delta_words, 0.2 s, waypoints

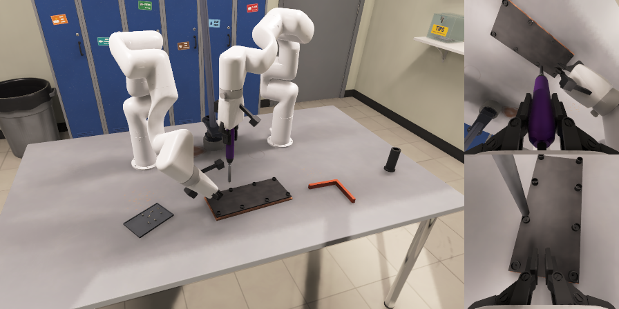R -45 753 922, 55 76 35, 54 0 -84, 10. L 5 543 980, 0 100 0, -52 0 -85, 30. Camera 816, 1 54 84, 100 -2 0

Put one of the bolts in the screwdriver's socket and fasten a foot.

R right 4 down 14 away 2 tipnear 1 ccw 1 tipleft 2 L right 6 down 25 away 14 tipaway 0 close 30
